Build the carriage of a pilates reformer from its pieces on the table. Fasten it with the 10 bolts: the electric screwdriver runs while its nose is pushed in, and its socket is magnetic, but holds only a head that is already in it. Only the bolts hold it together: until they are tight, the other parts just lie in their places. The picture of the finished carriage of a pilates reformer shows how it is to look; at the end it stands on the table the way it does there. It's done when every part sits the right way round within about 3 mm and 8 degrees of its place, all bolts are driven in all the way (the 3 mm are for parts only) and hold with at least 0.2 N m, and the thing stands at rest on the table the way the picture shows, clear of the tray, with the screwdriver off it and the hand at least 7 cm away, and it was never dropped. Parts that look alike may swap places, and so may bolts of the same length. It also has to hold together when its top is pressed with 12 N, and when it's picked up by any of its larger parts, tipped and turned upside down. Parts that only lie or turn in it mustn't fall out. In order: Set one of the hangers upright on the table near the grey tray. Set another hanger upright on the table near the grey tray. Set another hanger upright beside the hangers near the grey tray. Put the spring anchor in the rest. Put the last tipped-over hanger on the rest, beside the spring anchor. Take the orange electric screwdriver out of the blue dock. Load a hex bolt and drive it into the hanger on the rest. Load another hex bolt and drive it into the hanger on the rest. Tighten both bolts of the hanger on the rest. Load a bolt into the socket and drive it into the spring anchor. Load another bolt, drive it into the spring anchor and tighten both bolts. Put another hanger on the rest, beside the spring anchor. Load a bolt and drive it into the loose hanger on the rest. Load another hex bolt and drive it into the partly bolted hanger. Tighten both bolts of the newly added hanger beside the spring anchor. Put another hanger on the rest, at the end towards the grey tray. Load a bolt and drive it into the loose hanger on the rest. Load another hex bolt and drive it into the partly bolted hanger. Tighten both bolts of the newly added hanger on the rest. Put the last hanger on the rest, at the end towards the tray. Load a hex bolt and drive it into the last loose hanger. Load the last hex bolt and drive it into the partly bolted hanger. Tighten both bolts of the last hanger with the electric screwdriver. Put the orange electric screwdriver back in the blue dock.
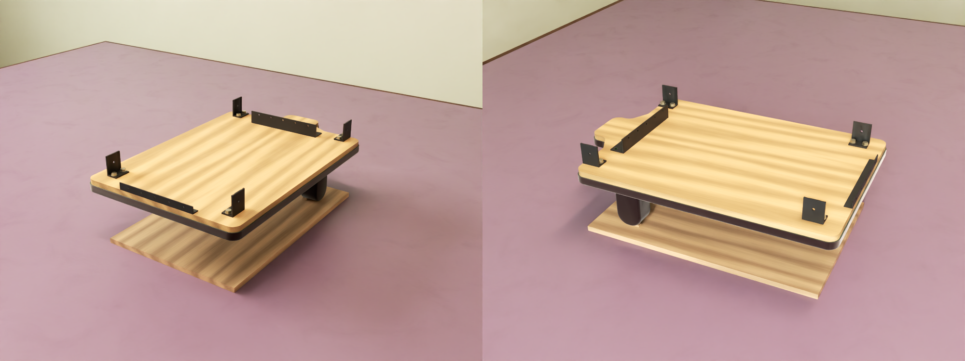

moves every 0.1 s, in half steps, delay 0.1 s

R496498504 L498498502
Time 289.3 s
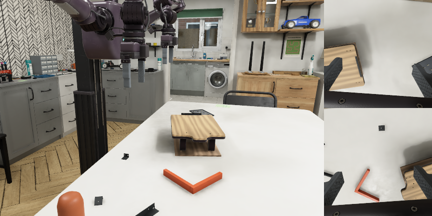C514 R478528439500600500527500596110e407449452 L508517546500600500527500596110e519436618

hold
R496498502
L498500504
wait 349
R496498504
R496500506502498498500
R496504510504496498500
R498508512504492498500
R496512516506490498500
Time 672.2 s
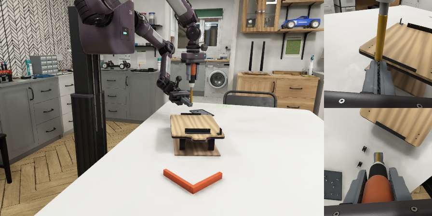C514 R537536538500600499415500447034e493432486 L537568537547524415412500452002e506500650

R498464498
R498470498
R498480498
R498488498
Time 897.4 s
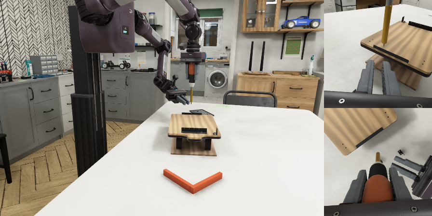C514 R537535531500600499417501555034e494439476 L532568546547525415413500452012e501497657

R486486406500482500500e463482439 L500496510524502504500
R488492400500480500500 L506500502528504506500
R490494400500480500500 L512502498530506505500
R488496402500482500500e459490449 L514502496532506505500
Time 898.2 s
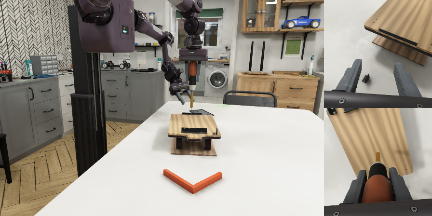C514 R532532490500600500404500529034e475434450 L536568548538559429409512461050e506484661

R484512404500482500500e461518463 L514504496532508507500
R488514412500482500500 L514506496532508507500
R491514424500484500500e474528472 L514506498532510509500
R491512442498488500500 L514506500530510509500
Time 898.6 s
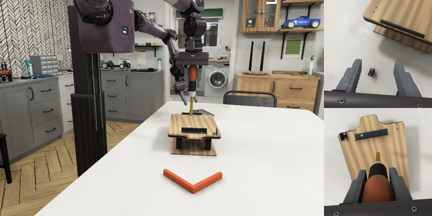C514 R529536467500600500401500514034e465438440 L540569547530579446406516471050e515480652

R491512460498492500500 L512508500530510509500e545484439
R498504480 L510510500530510509500
R498500494500498500500 L510510502530512511500
L510512502530512511500
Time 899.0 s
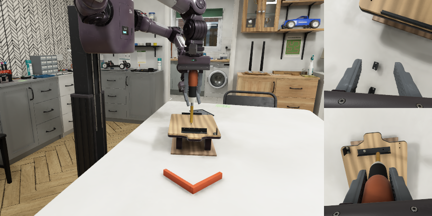C514 R528539459500600499400500509034e463440439 L543571546521589461403514481050e522478643

L508514502530510511500
L506516504530512511500
L504516504528512512500
L502514506526510512500
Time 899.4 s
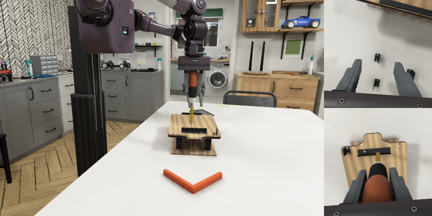C514 R528539459500600499400500508034e463440439 L545575547509598483400508494050e529476624

L498512506522510512500
L496510506516508508500
L496506506512504504500
L498502504506502502500
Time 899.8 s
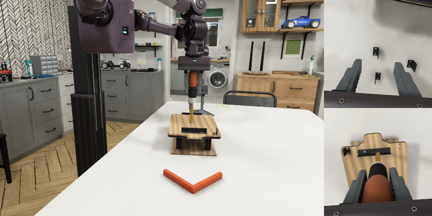C514 R528539459500600499400500508034e463440438 L545578547501600498400501501050e530476614

L498500502
hold
L498500502500500500500
hold
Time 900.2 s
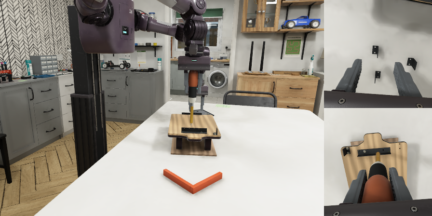C514 R528539459500600499400500508034e463440438 L545578547500600500400500501050e530476613

L498498502
R498496502
hold
hold
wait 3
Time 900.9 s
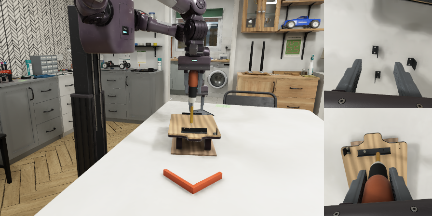C514 R528539459500600499400500508034e463440438 L545578547500600500400500501050e530476613

hold
hold
hold
hold
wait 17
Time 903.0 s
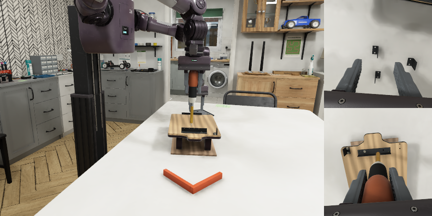C514 R528539459500600499400500508034e463440438 L545578547500600500400500501050e530476613

hold
hold
hold
hold
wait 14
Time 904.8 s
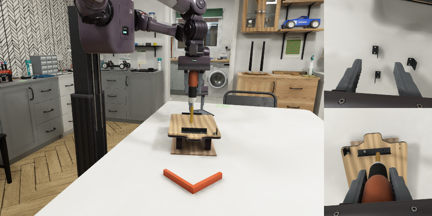C514 R528539459500600499400500508034e463440438 L545578547500600500400500501050e530476613

R494498502
R490502504
R484508504
R480512504
R482514504
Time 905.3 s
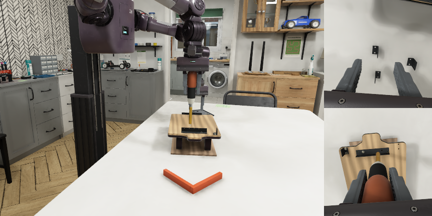C514 R526540459500600499400500508034e461441437 L545578547500600500400500501050e530476613

R490514504
R496514504
R498510502
R498504502
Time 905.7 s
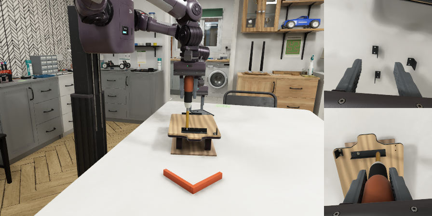C514 R524544459500600499400500508034e461442437 L545578547500600500400500501050e530476613

R496500502500500498500
hold
hold
hold
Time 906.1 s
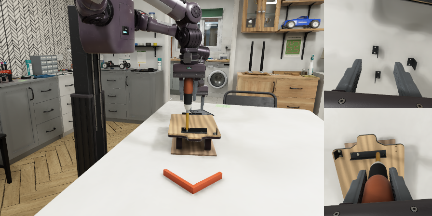C514 R524545459500600499400500508034e461443436 L545578547500600500400500501050e530476613

hold
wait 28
R498498504
R500500504
R500502502
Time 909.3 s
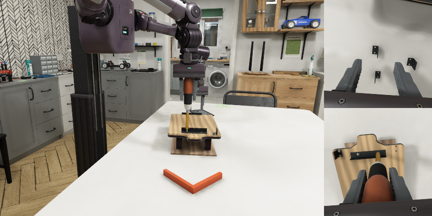C514 R524545459500600499400500508034e461443437 L545578547500600500400500501050e530476613

R498504502e508514500
R496504502
hold
hold
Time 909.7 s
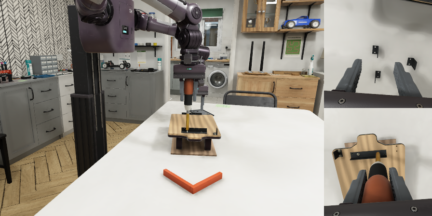C514 R525546460501600499400501508034e461444436 L545578548500600500400500501050e530476612

hold
hold
hold
hold
hold
hold
hold
hold
hold
hold
R496502500
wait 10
R494502500
hold
hold
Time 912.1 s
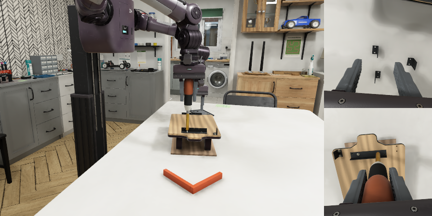C514 R524546459501600500400501508034e461445436 L545578547500600500400500501050e530476612

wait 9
R494502500
hold
R492502500
hold
hold
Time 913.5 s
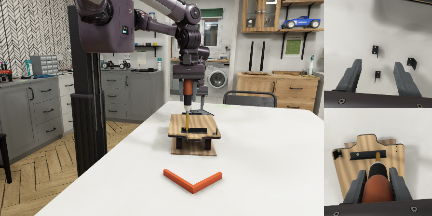C514 R524547459501600500400501508034e460445435 L545578547500600500400500501050e530476612

hold
hold
hold
hold
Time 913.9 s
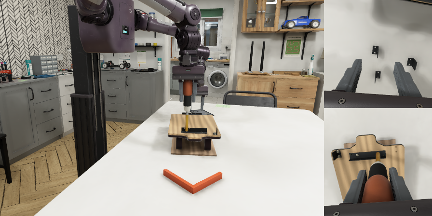C514 R524547459501600500400501508034e460445435 L545578547500600500400500501050e530476613

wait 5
R498494500
R498492500
R496486500
R496480502
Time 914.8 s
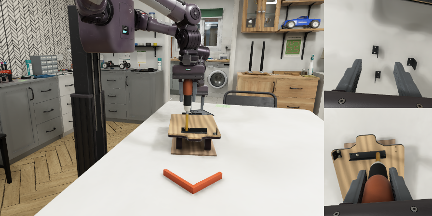C514 R524546459501600500400501508034e460444435 L545578547500600500400500501050e530476613

R500474504
R504472504
R512474502
R520478504
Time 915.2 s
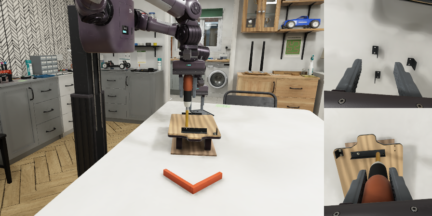C514 R524541459500600499400500508034e460443436 L545578547500600500400500501050e530476612

R520484504
R514490502
R506494502
R500494502
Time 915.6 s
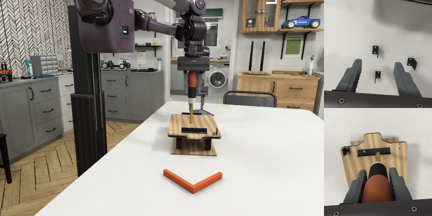C514 R529539459500600499400500508034e462442437 L545578547500600500400500501050e530476613

hold
hold
hold
hold
hold
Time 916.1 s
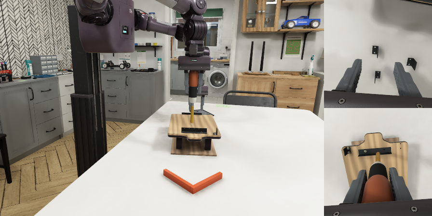C514 R529539459500600499400500508034e462442437 L545578547500600500400500501050e530476613

hold
hold
hold
hold
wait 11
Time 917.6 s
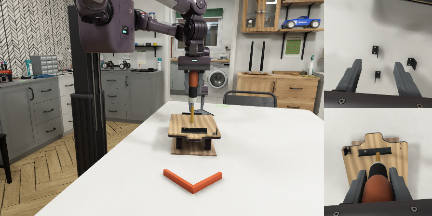C514 R529539459500600499400500508034e462442437 L545578547500600500400500501050e530476613

hold
hold
hold
hold
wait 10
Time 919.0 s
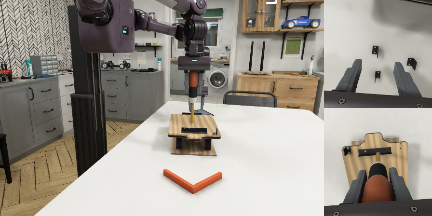C514 R529539459500600499400500508034e462442437 L545578547500600500400500501050e530476613

hold
hold
hold
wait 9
R494500504
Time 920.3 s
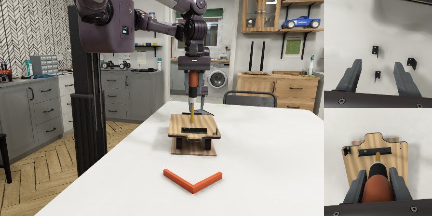C514 R529539459500600499400500508034e462442437 L545578547500600500400500501050e530476613

R488504504
R480508504
R478512502
R484514502
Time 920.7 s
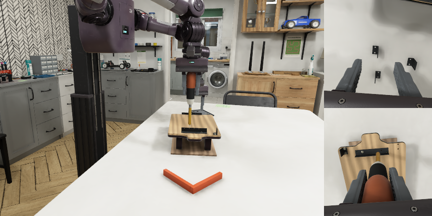C514 R525541459500600499400500508034e460443436 L545578547500600500400500501050e530476613

R490514502
R496512504
R498508504
R498504502
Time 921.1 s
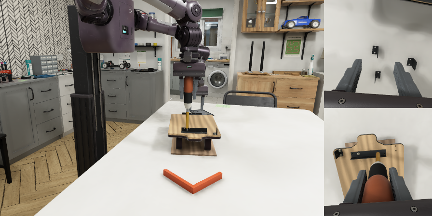C514 R524544459500600500400500508034e460444436 L545578547500600500400500501050e530476613

R498500502
hold
hold
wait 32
R498500504
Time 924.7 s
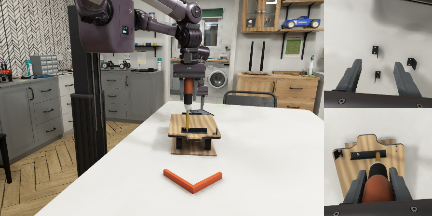C514 R524545459500600499400500508034e461445436 L545578547500600500400500501050e530476613

R496502504
R496504502
R498504502
hold
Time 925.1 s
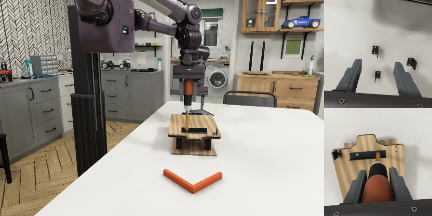C514 R524547459500600500400500508034e461445436 L545578547500600500400500501050e530476613

hold
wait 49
R498500502
hold
R498500502
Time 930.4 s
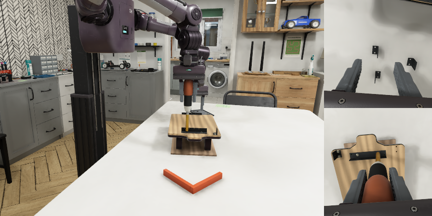C514 R524547459500600500400500508034e461446436 L545578547500600500400500501050e530476613

hold
hold
hold
hold
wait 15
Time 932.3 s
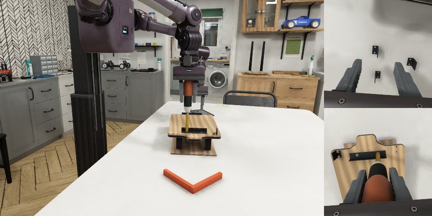C514 R524547459500600500400500508034e461446436 L545578547500600500400500501050e530476612

hold
R498500502
R498504502
R498508502
R498510502
R498510502
hold
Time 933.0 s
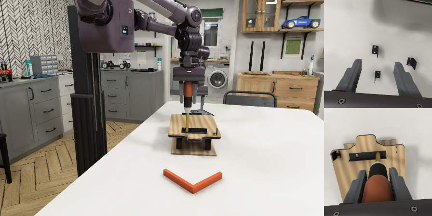C514 R524548460500600499400500508034e462446436 L545578548500600500400500501050e530476612

R496508502
R496508502
R496508502
R496508500
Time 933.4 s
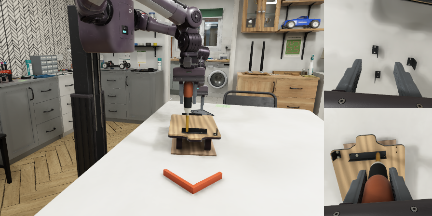C514 R524549460500600499400500508034e462447436 L545578548500600500400500501050e530476612

R498508500
R496508500
R496508500
R496508500
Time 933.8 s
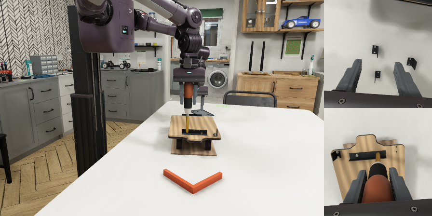C514 R525549460500600500400500508034e462447436 L545578548500600500400500501050e530476612

R496508500
hold
R496512500
hold
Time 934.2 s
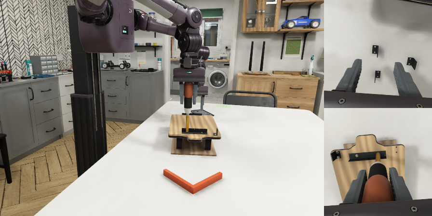C514 R524549460500600499400500508034e462447436 L545578548500600500400500501050e530476612

hold
R496514500
hold
hold
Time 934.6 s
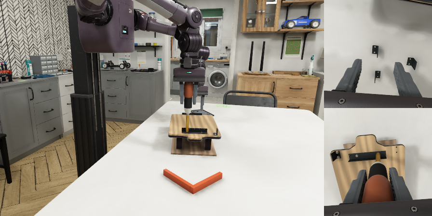C514 R524549460500600499400500508034e462447436 L545578548500600500400500501050e530476612

hold
R496514500
hold
hold
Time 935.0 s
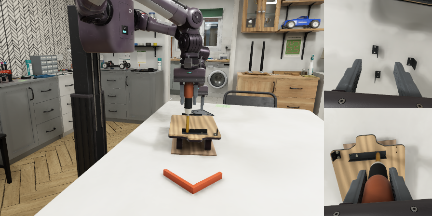C514 R525549460500600500400500508034e462447436 L545578548500600500400500501050e530476612

hold
R496514500
R496516500
hold
